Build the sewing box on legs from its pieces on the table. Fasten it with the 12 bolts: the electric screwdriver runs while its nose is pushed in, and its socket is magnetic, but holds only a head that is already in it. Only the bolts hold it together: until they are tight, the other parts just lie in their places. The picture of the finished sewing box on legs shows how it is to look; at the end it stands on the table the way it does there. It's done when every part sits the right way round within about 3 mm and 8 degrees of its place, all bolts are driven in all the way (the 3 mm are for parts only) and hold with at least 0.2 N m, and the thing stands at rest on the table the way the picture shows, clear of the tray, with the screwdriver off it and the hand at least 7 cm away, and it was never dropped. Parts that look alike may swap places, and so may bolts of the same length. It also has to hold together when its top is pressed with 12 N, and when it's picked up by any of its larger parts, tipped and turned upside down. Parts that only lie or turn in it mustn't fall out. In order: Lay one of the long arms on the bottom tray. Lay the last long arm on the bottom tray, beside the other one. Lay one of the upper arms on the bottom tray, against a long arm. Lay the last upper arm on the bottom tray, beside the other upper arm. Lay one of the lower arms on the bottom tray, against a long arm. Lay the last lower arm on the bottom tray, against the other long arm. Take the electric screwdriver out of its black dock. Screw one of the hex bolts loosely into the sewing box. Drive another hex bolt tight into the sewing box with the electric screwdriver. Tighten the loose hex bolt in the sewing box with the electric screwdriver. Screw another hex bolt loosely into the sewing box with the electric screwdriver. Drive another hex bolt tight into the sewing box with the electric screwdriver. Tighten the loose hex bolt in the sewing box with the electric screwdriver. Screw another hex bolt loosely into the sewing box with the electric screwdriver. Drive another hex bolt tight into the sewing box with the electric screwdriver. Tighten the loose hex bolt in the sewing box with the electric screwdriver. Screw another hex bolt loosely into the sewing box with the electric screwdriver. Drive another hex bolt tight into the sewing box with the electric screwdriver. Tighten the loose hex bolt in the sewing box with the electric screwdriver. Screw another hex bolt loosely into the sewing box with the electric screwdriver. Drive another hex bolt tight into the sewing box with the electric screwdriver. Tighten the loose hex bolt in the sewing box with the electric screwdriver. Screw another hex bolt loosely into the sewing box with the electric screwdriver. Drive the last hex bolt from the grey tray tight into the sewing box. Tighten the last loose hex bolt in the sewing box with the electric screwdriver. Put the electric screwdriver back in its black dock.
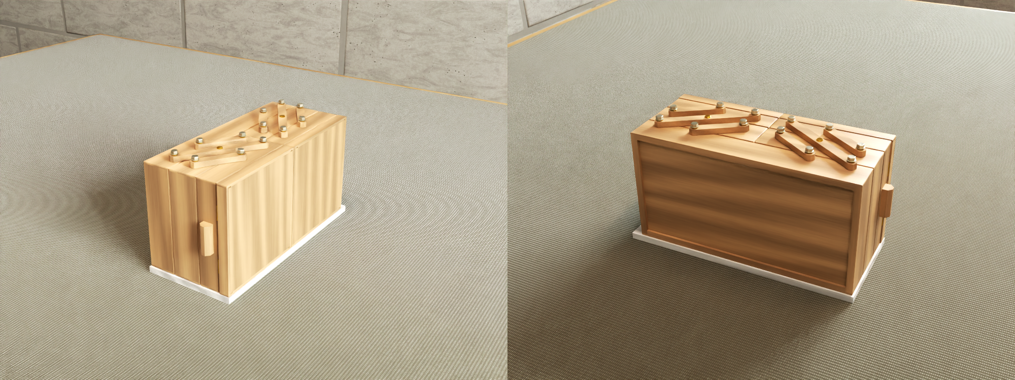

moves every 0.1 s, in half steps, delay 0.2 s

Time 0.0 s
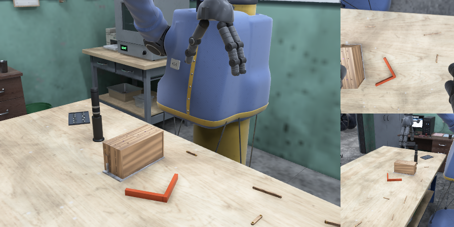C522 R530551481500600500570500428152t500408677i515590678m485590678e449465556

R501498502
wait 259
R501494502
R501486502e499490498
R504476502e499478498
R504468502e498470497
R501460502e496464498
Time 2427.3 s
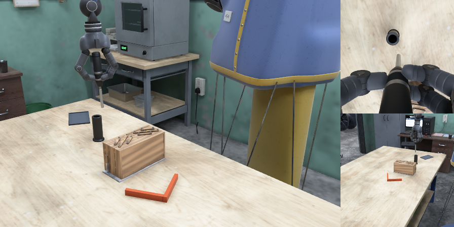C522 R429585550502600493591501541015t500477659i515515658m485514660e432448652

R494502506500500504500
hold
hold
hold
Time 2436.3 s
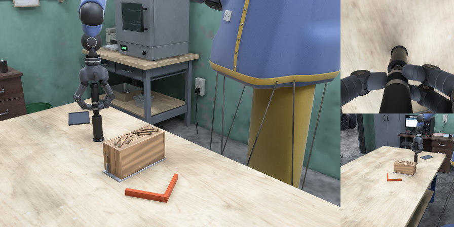C522 R426615554499600492591504540015t500477659i515515658m485514660e423473653

R502502500
R504502500
R504502500
R504502500
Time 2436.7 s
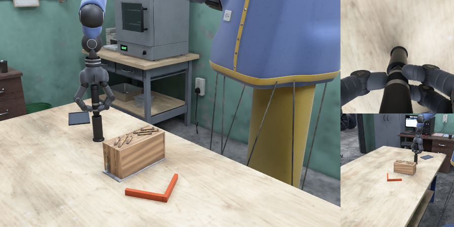C522 R426616554499600492591504540015t500477659i515515658m485514660e422474653

R502502498
R502502498
R502504500m500490495
hold
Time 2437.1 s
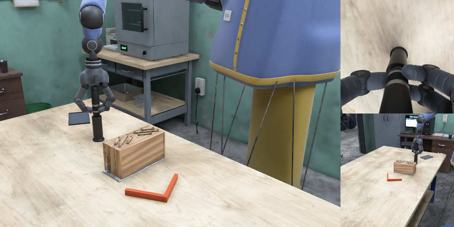C522 R426618554500600492591504540015t500477659i515515658m485514660e422475652

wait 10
R502500502t500508496i500493497m500493497
Rt500502499i500498499m500498499
Rt500499500i500501500m500501500
Rt500498500i500503500m500502500
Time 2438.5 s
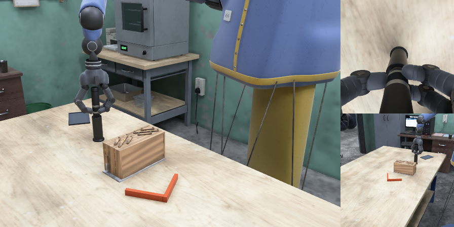C522 R426618554500600492591504541015t500476659i515515658m485514660e422476653

Rt500497499i500504500m500504500
Rt500496500i500506500m500506501
Rt500489501i500517501m500514501
Rt500488506i500528511m500528511
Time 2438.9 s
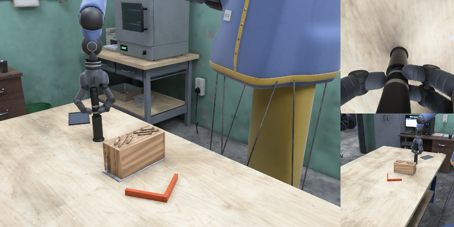C522 R425618554499600492591504540021t500472659i515517658m485516658e422476653

Rt500482515i500536519m500538518
Rt500487515i500518515m500541519
R510502502i500502506m500542516
Rt500498504i500498503m500545513
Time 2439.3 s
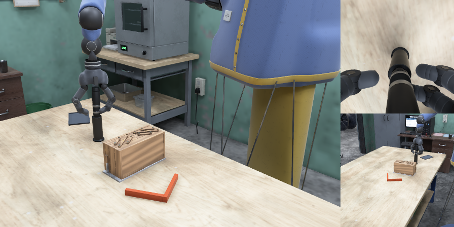C522 R425617553499600492591504540060t500454672i515550675m485523665e422475653

Rm500548511
Rt500498501m500551510
Rt500500499m500553509
Rt500501500m500555508
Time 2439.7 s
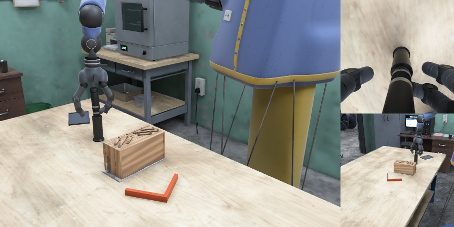C522 R424616553498600491592505540061t500452677i515548677m485522668e422474653

Rt500500499m500557507
Rt500499500m500559505
Rt500499500m500561504
Rm500562503
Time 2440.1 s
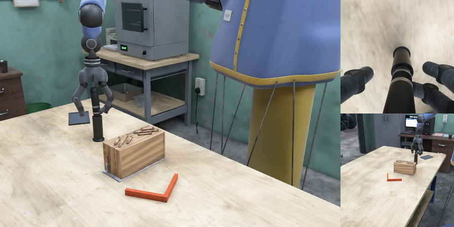C522 R424616553498600491591505540062t500451676i515548678m485524668e422474653

R514518504m500562503
Rm500562502
Rm500561503
Rm500560503
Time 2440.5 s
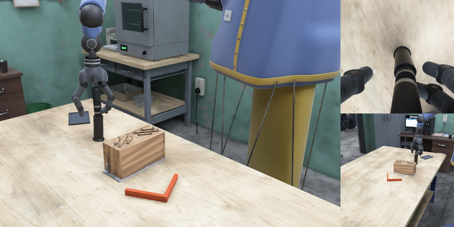C522 R424616553498600491591506540066t500450676i515548678m485529667e422474653

hold
hold
hold
hold
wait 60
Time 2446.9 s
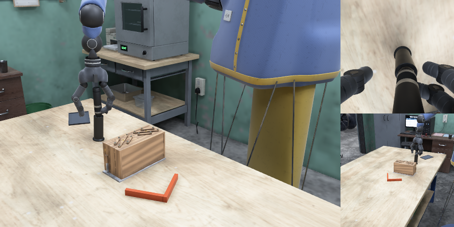C522 R424616553497600491591506540066t500450676i515548678m485530667e422474653

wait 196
Rt500501500i500499500m500556504
Rt500508492i500491489m500521503
Rt500511486i500488485m500513502
Rt500512484i500488485m500513503
Rt500510489i500489491m500515505
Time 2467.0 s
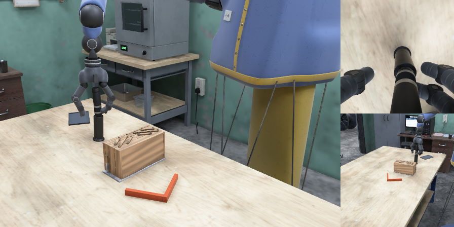C522 R425617553498600491591505540052t500458670i515539669m485525664e422475653

Rt500507495i500496496
Ri500497498
Rt500502501m500509504
Rt500495507i500497499m500494496
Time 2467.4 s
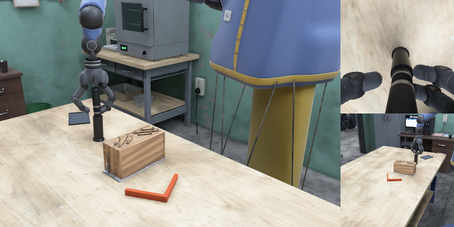C522 R425617553499600492591504540036t500468659i515531660m485524663e422475653

Rt500496505i500498501m500505498
Rt500503498i500498501m500504497
hold
Ri500499500
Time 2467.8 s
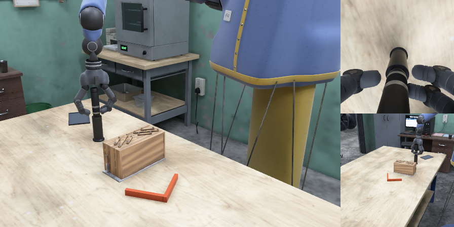C522 R426618554499600492591504540037t500468661i515529660m485527660e422476653

R502496498
R500494498e502496498
R498492498
R500492498
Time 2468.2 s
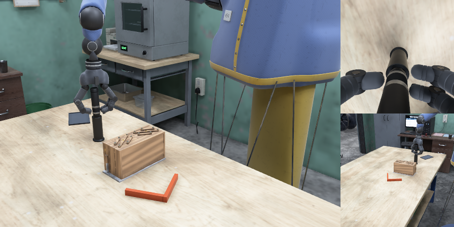C522 R425618554499600492591504540035t500471659i515528660m485528660e422475652

R498492498
R498492498
R498490496
R498490496
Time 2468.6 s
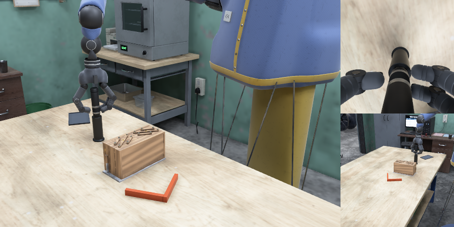C522 R424617553500600492591503540035t500471659i515528660m485528660e423474652

R498490498
R500492498
R500492498m500499500
R500492498
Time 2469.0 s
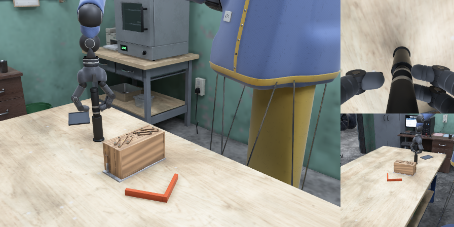C522 R424615553499600492591504540035t500471659i515528660m485529660e423473652

R500494498
hold
hold
Rm500498499
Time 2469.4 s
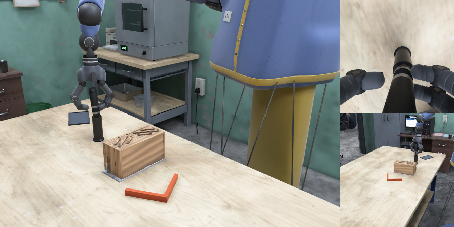C522 R423615553499600492591504540035t500471659i515528660m485529660e423473652

hold
hold
Rm500498499
hold
hold
hold
hold
hold
hold
hold
Rm500497500
hold
hold
Rm500498499
hold
hold
hold
hold
hold
hold
hold
Rm500498499
hold
Rm500498498
hold
hold
Rm500497499
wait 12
Rm500497500
hold
hold
hold
hold
